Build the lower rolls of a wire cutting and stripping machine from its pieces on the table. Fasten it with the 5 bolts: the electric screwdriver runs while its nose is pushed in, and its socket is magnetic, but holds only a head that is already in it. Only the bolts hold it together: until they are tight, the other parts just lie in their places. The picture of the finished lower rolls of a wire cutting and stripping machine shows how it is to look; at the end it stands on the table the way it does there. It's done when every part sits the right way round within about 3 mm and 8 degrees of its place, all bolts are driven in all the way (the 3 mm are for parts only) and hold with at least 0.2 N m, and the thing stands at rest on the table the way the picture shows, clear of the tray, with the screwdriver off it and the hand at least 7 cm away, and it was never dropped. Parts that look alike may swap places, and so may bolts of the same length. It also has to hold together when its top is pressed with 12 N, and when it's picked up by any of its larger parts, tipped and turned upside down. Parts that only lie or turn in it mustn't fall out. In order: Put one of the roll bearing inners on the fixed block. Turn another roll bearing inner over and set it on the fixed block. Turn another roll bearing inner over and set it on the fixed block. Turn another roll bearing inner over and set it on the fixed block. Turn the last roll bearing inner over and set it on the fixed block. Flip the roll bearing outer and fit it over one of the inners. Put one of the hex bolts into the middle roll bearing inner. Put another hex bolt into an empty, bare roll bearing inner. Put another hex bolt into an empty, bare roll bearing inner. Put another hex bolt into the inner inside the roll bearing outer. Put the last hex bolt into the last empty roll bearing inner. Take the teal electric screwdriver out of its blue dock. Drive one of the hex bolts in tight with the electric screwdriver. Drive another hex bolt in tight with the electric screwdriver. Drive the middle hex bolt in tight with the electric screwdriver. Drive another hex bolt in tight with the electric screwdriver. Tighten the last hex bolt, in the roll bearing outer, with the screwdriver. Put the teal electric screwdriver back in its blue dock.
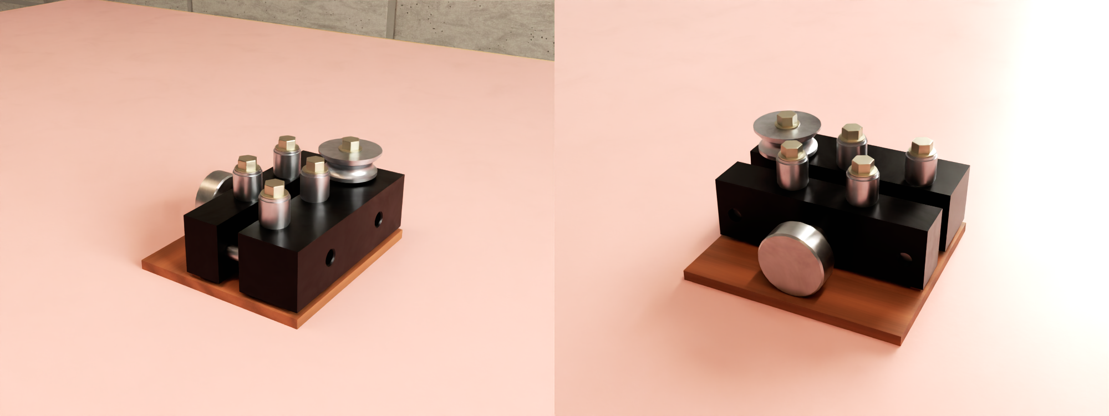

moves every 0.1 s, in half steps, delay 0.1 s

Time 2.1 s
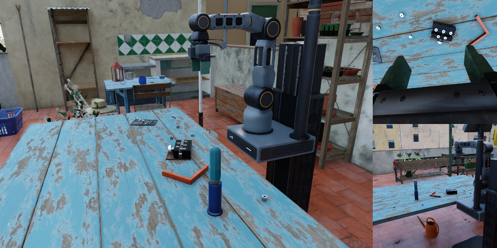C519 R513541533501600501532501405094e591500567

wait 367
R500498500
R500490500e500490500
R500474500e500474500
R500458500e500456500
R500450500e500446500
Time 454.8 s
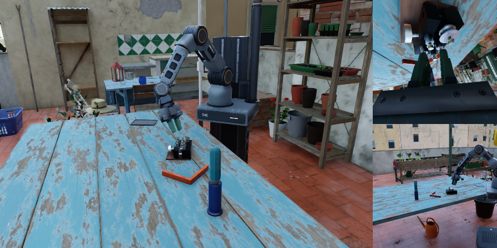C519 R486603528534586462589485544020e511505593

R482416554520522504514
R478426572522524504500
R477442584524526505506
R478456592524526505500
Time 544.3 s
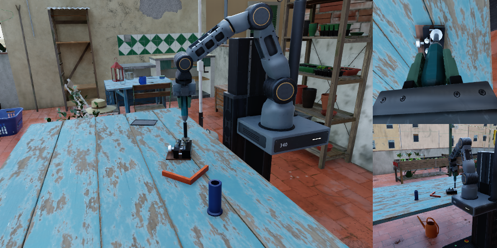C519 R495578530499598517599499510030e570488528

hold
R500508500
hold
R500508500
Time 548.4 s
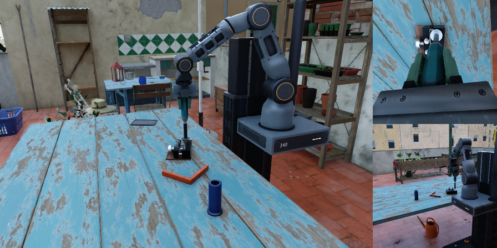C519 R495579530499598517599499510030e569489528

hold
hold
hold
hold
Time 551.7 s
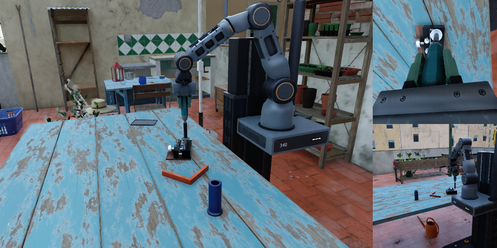C519 R495577530499598518599499510030e570488528

R516450427500498500500
R518470409500496500500
R517484397500496500500
R517488395500496500500
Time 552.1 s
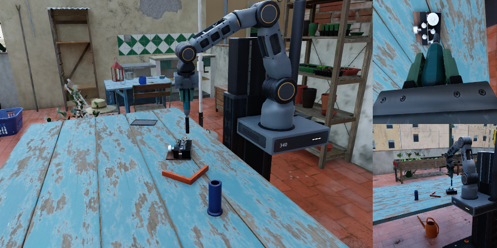C519 R498567516499598518599499512030e576487525

R518492393500494500500
R518492393500494500500
R519490397500494500500
R519488395
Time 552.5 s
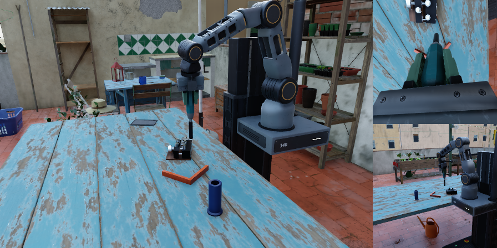C519 R502565495498598519599499515030e575487519

R521490396500496500500
R521492396500494498500
R521494396500492498500
R523496396498494500500
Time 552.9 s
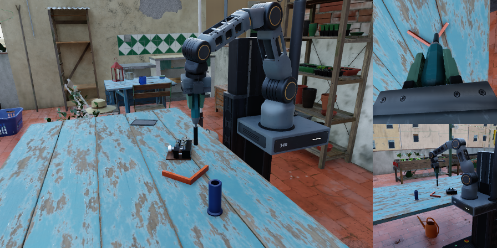C519 R506563473497598519598499519030e573490512

R521494398498494500500
R519488397500494500500
R519486397
R521486396500496500500
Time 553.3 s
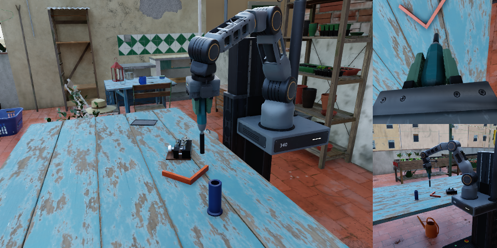C519 R511562452496598519597499523030e570494501

R519488397500494500500
R517492397
R517502401498496500500
R516514411498496500500
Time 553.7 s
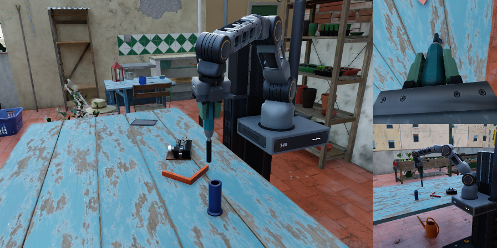C519 R515559430496598520596499526030e567503488

R511528439
R506538464
R502536486
R500532498
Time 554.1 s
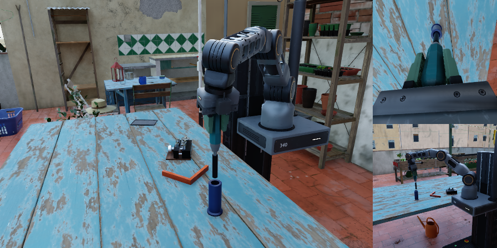C519 R517565416496598519596499528030e565513478

R500534502
R500540502
R498548500
R498554500
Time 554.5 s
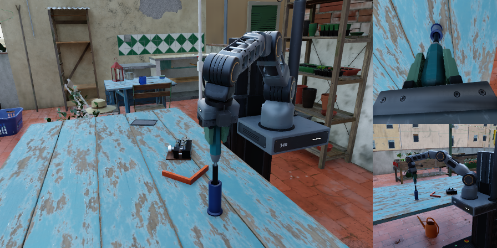C519 R517573416496598519596499528030e565514478

R498554500
R500554502
R502546502
R502536502
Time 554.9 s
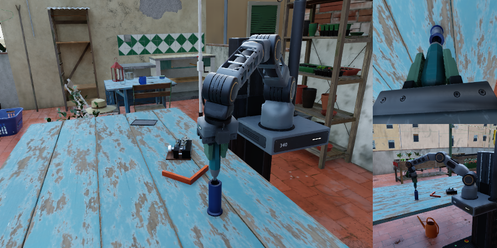C519 R517585416496598519596499528030e564517476

R502524502
R502518502
R500508500
hold
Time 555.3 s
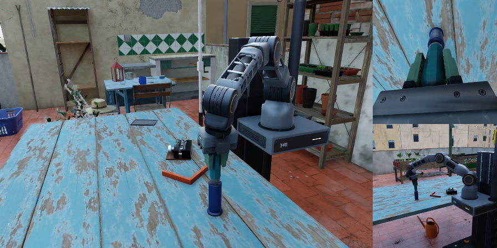C519 R517591416496598519596499528030e563518475

hold
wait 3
R500502498500500502519
hold
hold
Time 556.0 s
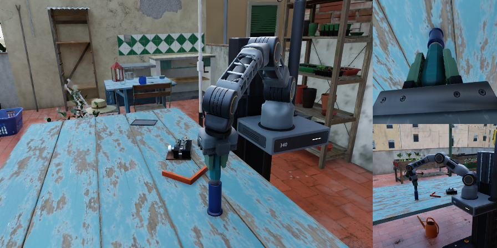C519 R517591416495598520596499528030e563518475

hold
hold
hold
hold
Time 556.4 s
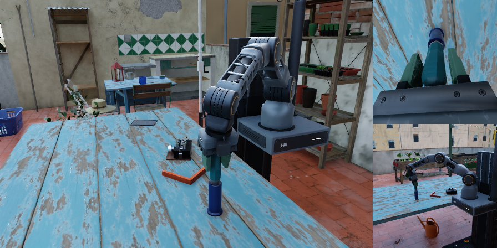C519 R517591416495598519596499528048e563518475

hold
R500494500
R500474500
R500450500
R500434500
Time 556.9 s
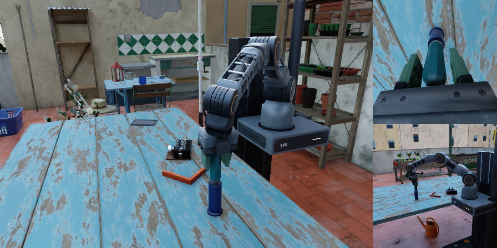C519 R517589416495598519596499528049e564518476

R500428500
R500436500
R500452500
R500476500
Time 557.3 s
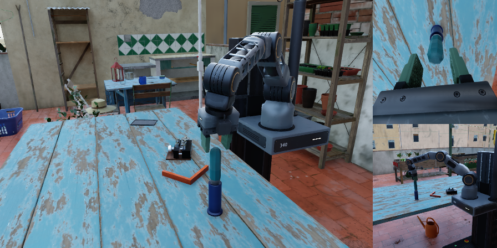C519 R517576416495598519596500528049e565514477

hold
hold
R500500500
hold
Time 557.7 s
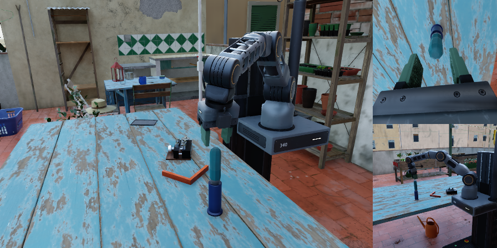C519 R517573416495598519596499528049e565514478

hold
hold
hold
hold
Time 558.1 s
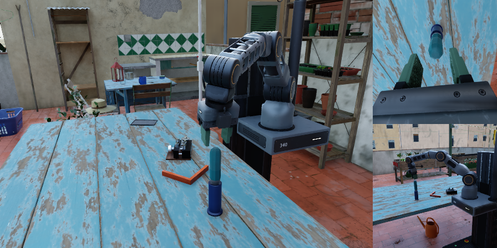C519 R517572416495598519596499528049e565514478

hold
hold
hold
hold
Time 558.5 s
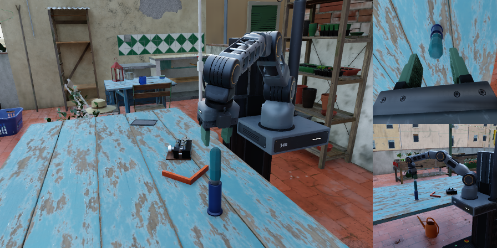C519 R517572416495598519596499528049e565514478

done
